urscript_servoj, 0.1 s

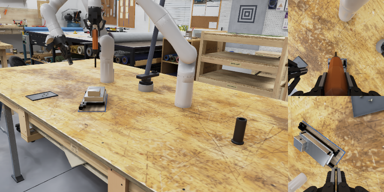R joints -26 23 -19 110 -24 62 11, 401 -254 958, -13 50 -86, -23 -85 -46, 2. L joints 59 41 -35 42 22 101 50, 249 -209 1116, 0 0 -100, -75 66 0, 32. Camera 1137 976 1203, -72 -62 -31, -67 74 5
servoj([-0.4488, 0.4087, -0.3239, 1.9270, -0.4259, 1.0795, 0.1871]) # right
rq_move(250) # right
servoj([1.0227, 0.7241, -0.6023, 0.7382, 0.3914, 1.7570, 0.8743]) # left
rq_move(159) # left

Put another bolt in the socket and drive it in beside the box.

servoj([-0.5234, 0.4474, -0.3733, 1.9379, -0.4510, 1.0908, 0.4112]) # right
rq_move(255) # right
servoj([1.0246, 0.7248, -0.6018, 0.7320, 0.3921, 1.7629, 0.8755]) # left
rq_move(254) # left
